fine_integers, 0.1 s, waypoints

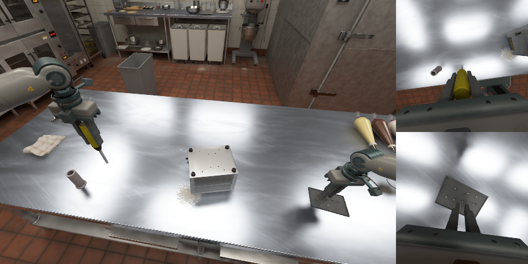R 581 -503 30, 2 0 -100, -15 99 0, 16. L 504 458 302, 0 0 -100, 0 -100 0, 33. Camera 137 13 760, 71 11 -69, 15 -99 0
58123,-50348,3050,-2426,31120,15,1567,50425,45849,30202,-31386,-60,8,3255

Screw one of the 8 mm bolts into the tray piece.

58121,-50365,2848,-2239,31065,-12,1593,52082,36422,31752,-31436,-33,-64,2255
